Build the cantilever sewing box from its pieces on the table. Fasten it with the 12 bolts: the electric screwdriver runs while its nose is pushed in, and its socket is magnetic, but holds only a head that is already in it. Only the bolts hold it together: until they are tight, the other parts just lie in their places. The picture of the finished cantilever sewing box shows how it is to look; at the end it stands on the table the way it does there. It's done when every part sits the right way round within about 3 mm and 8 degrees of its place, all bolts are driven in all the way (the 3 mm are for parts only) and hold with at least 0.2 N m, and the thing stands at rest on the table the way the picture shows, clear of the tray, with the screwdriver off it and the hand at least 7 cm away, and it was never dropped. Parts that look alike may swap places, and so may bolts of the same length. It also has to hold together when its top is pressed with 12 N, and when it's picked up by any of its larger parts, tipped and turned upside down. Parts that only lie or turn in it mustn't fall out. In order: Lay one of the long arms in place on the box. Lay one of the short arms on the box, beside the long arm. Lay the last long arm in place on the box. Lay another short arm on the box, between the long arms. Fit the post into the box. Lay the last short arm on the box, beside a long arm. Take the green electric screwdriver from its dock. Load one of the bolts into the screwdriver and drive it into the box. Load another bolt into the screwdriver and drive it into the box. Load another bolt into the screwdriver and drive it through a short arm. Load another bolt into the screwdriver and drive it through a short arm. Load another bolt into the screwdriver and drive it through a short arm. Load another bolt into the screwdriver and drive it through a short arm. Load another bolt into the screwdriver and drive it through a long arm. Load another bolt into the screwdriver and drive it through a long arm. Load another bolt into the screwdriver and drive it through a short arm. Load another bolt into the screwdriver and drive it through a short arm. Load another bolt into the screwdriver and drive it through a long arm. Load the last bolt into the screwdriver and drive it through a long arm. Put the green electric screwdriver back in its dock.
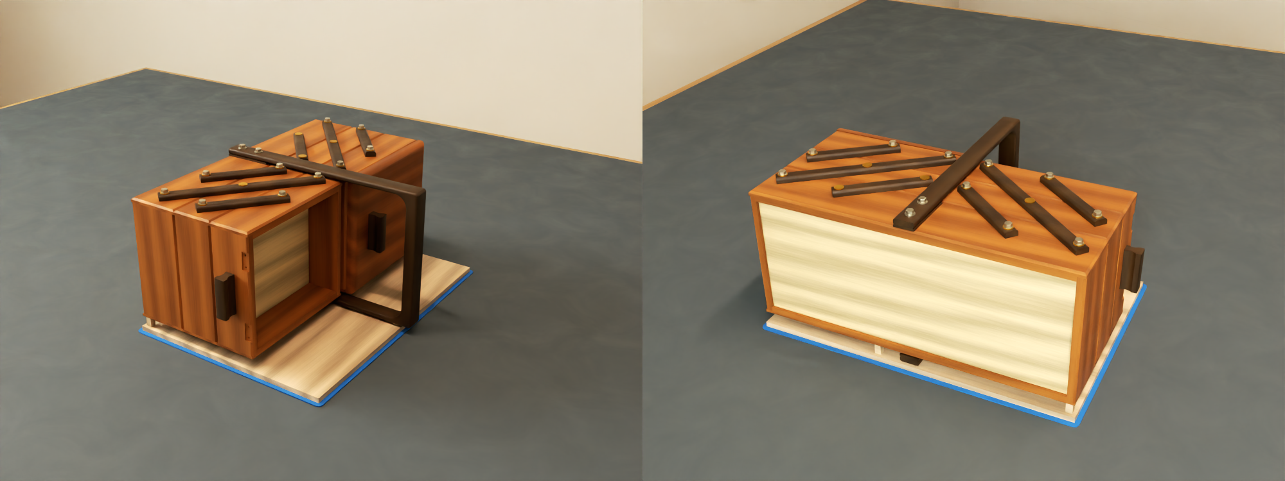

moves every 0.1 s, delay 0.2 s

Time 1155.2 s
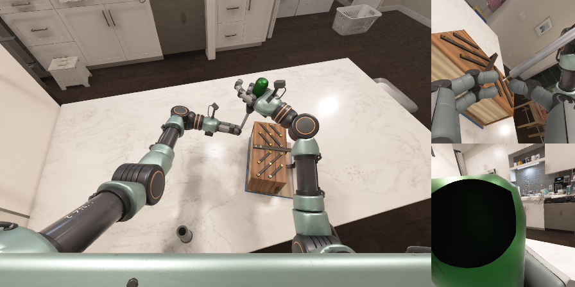C557 R515598372428488568567510573000t500505637i512469560m488468562e557630256 L521642360597517485502427432013t500516629i512486631m488486630e452609292 E500556

R501490498 L493504500
R502489498 L489504500
R503496495499495497500i500540460 L482506498501501503500
R504507492499489494500 L475508496501502508500t500499500i500501500m500501500
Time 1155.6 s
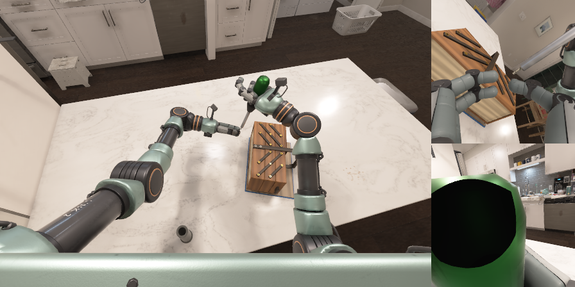C557 R515595372428488568567510573000t500505637i512469560m488468562e558630257 L520644360597517485502427432013t500516629i512486631m488486630e451607294 E500556

R507517489499484492500i500539458 L468512495502503512500
R511524486499481491500 L462516495503503515500
R511526485499480491500i500543461 L458518493503503517500
R509524486499481492500 L455518490503502519500t500499500m500501500
